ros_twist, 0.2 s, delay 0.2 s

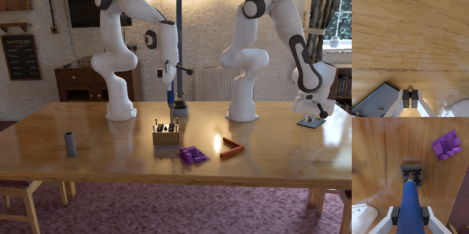R 386 -3 268, 0 0 -100, 100 0 0, 32. L 260 665 62, -4 -18 -98, 20 -96 17, 3. Camera 1678 177 585, -93 -11 -34, -11 99 -4

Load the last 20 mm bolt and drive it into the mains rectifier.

right_twist: {linear: {x: 0.001, y: -0.002, z: -0.003}, angular: {x: 0.00, y: 0.00, z: 0.00}}
right_gripper: {position: 0.000}
left_twist: {linear: {x: 0.181, y: -0.100, z: 0.029}, angular: {x: -0.43, y: -0.11, z: -0.56}}
left_gripper: {position: 0.000}
